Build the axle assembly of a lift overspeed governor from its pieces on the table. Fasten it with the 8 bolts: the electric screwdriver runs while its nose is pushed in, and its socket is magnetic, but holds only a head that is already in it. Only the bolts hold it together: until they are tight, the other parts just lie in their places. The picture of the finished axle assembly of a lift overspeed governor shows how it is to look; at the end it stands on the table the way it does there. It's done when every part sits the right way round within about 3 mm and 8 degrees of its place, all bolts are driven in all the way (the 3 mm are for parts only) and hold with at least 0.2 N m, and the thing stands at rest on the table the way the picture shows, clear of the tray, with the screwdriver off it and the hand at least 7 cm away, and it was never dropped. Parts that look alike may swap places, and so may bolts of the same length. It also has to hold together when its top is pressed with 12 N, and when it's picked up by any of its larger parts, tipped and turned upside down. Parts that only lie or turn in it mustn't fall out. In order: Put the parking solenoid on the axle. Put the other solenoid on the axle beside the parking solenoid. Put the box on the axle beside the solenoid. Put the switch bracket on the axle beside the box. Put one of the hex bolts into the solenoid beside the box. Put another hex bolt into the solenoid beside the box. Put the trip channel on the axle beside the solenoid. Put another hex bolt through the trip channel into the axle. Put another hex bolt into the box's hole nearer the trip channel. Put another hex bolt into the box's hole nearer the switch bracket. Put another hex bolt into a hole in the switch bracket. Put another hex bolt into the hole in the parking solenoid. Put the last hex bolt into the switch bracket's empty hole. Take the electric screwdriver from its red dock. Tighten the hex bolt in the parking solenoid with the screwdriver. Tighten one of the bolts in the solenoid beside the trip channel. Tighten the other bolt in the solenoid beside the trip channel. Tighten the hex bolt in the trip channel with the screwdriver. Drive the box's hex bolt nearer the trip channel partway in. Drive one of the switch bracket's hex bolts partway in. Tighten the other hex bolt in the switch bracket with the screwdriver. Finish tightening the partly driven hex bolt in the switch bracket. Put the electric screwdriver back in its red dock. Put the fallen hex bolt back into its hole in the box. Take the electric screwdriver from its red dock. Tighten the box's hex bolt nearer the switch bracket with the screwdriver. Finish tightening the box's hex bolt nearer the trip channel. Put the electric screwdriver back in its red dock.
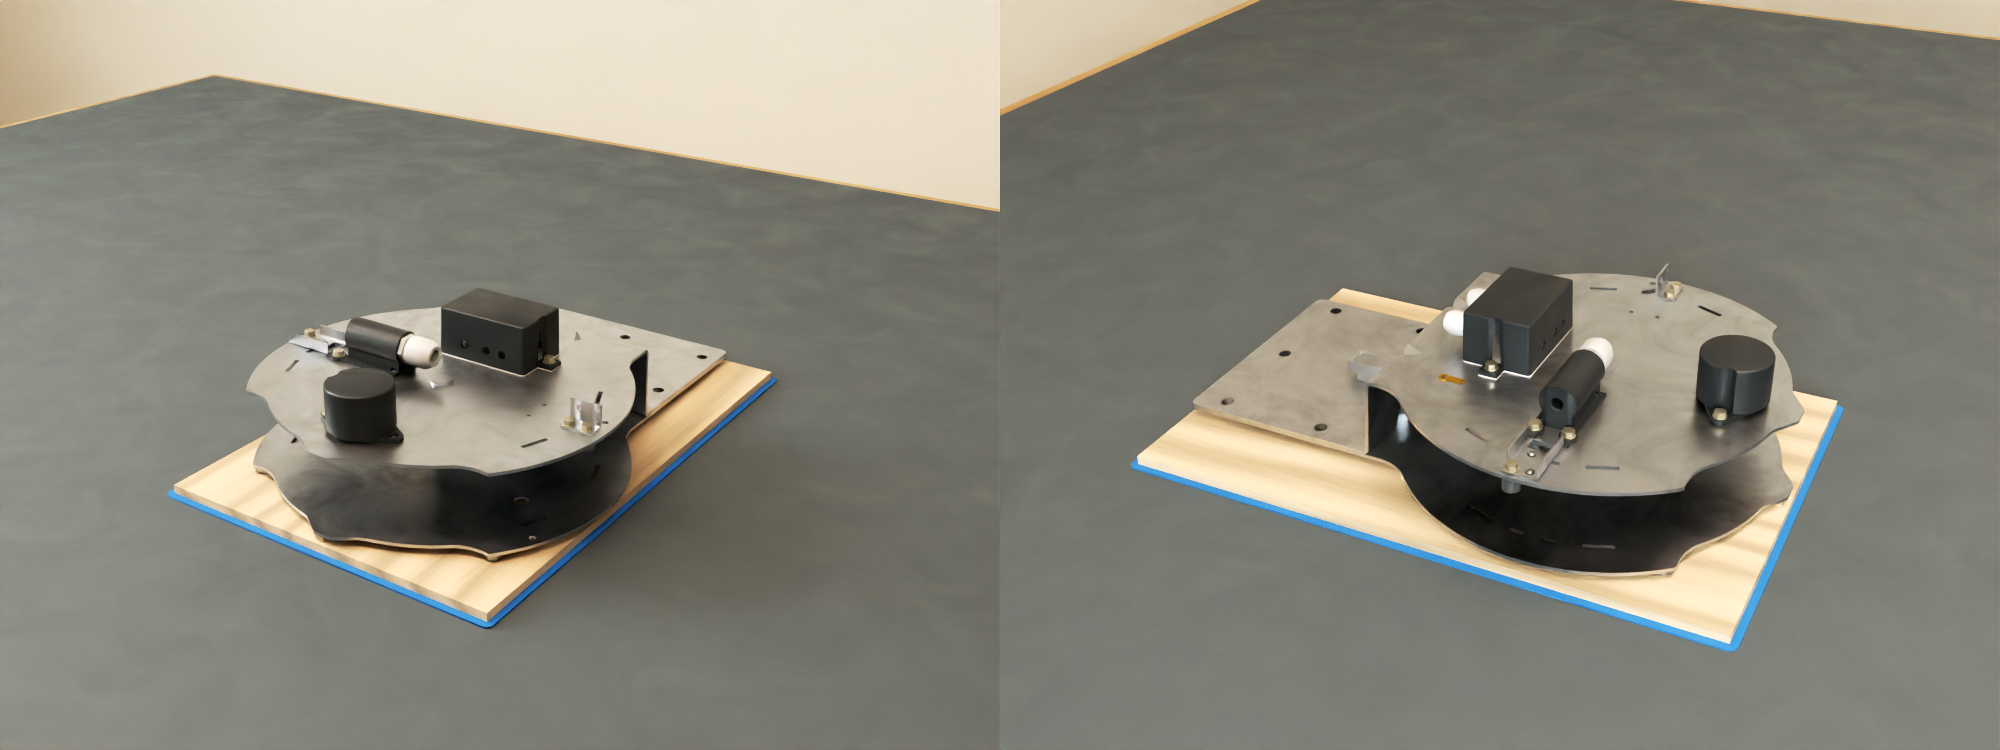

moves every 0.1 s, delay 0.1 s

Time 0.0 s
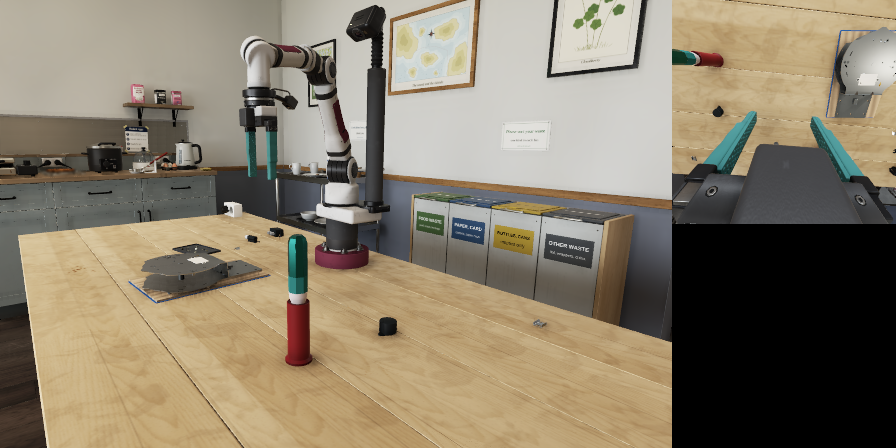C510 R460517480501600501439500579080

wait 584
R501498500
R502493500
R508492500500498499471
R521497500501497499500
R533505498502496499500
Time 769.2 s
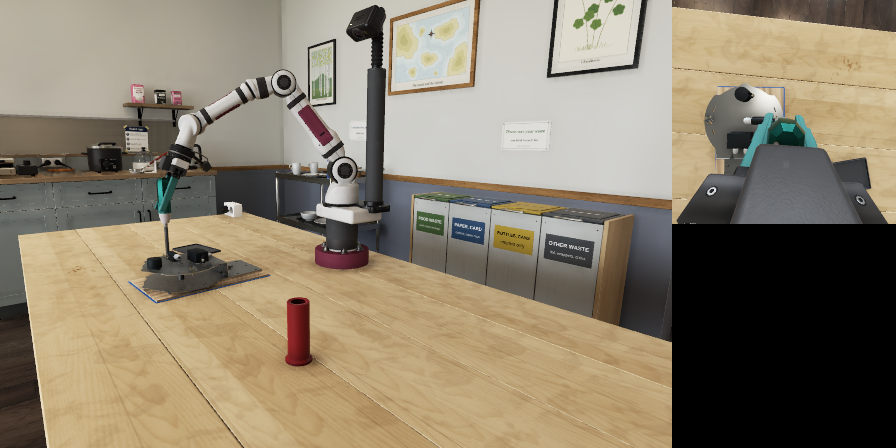C510 R379545537468591475439500579031

hold
hold
hold
R500503500
hold
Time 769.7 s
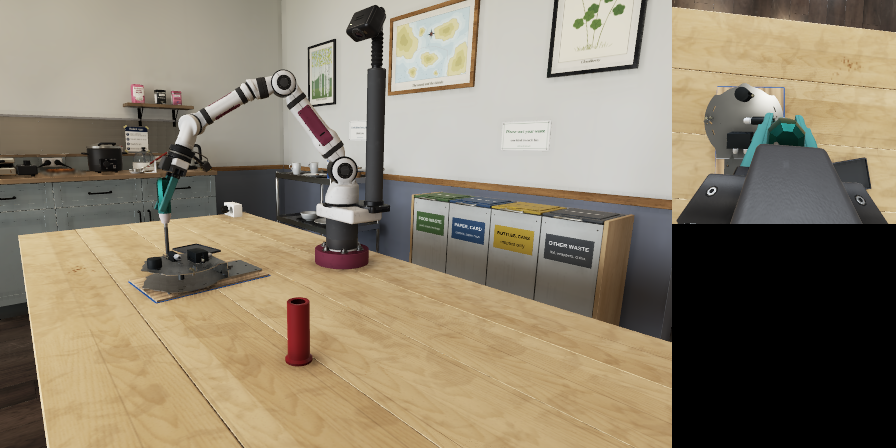C510 R379545537468591475439500579031

hold
R500503500
hold
hold
hold
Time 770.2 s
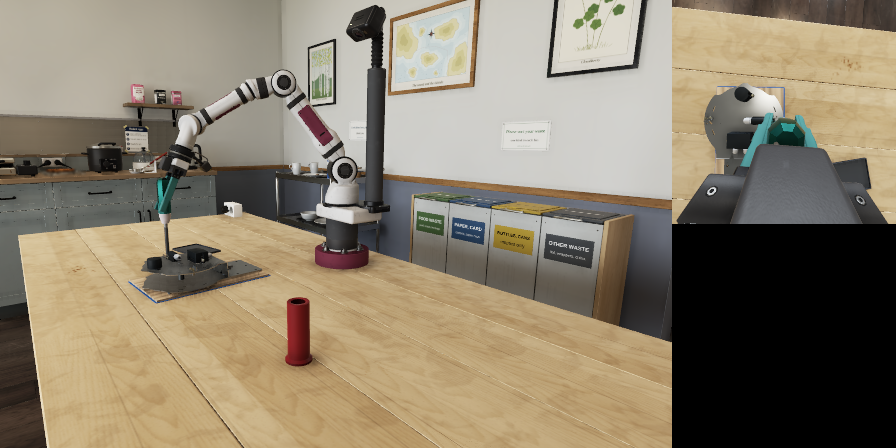C510 R379545537468591475439500579031

hold
hold
hold
hold
R500503500
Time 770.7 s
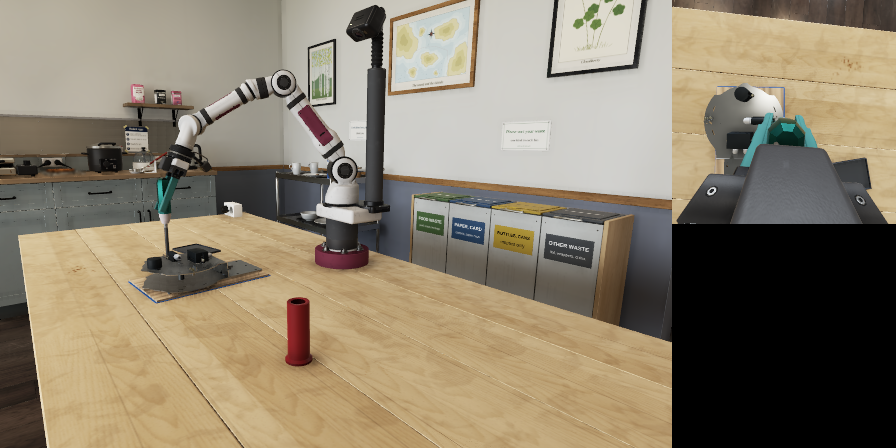C510 R379545537468591475439500579031

hold
hold
R500503500
hold
hold
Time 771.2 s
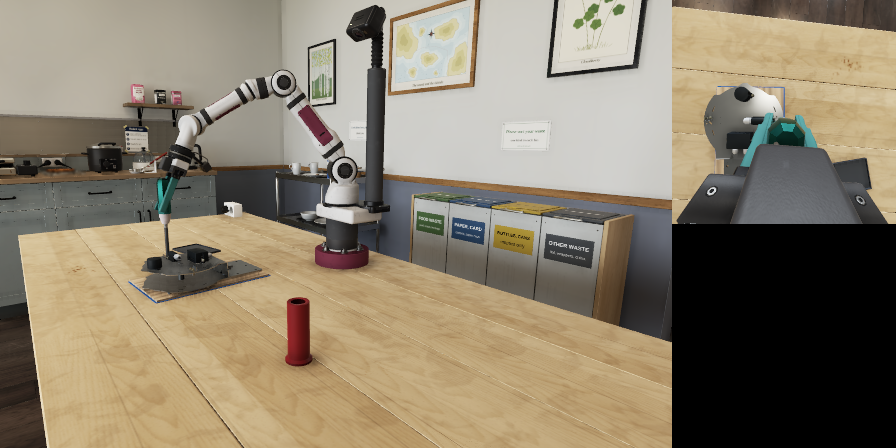C510 R379545537468591475439500579031

R500504499
hold
hold
hold
hold
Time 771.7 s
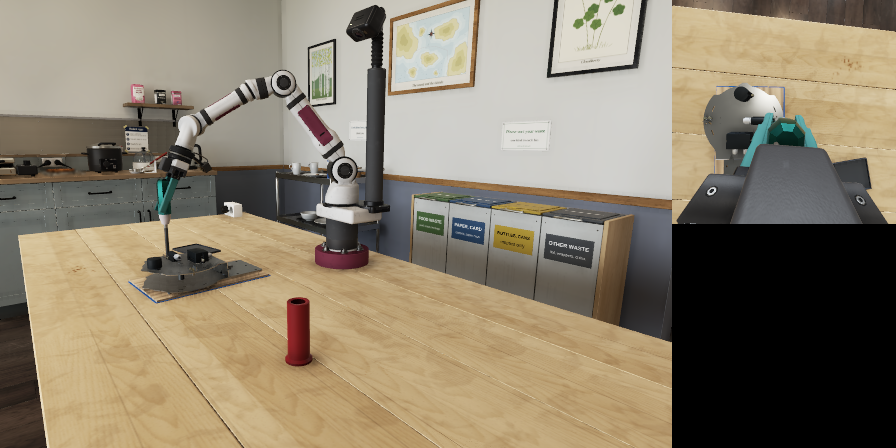C510 R379545537468591475439500579031

hold
hold
hold
hold
hold
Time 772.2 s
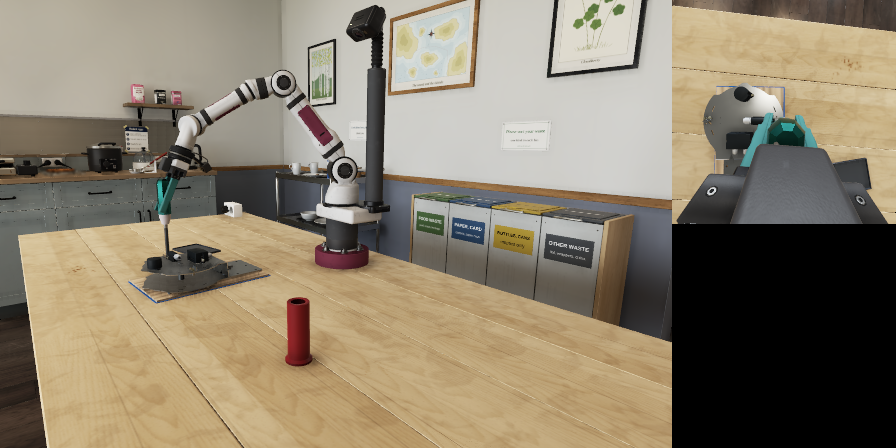C510 R379545537468591475439500579031

hold
hold
hold
hold
hold
